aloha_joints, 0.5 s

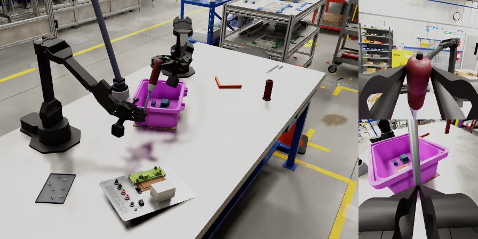R joints 12 3 128 69 62 63, 350 -234 122, -3 84 -54, 100 -1 -7, 2. L joints 52 36 65 115 48 65, 360 -140 311, -9 -98 18, -100 9 2, 35. Camera 1162 -1195 852, -47 72 -52, 83 56 3
[0.911, 0.632, 1.139, 2.014, 0.837, 1.134, 0.53, 0.214, 0.044, 2.227, 1.209, 1.091, 1.092, 0.03]

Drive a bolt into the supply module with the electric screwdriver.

[0.910, 0.631, 1.138, 2.015, 0.837, 1.134, 0.38, 0.213, 0.038, 2.225, 1.209, 1.091, 1.101, 0.00]
